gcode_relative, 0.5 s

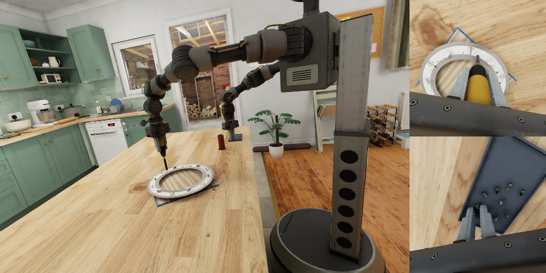R 568 -55 15, -4 2 -100, -42 -91 0, 10. L 602 515 147, -1 1 -100, 0 -100 -1, 30. Base. Camera -186 1061 440, 65 -71 -28, -76 -63 -15

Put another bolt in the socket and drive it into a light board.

T1 G91 G1 X2.5 Y-1.6 Z-0.1 A-0.1 B0.1 C-0.1 S7.3
T2 G91 G1 X0.3 Y0.5 Z-1.4 A0.0 B0.0 C0.0 S1.3
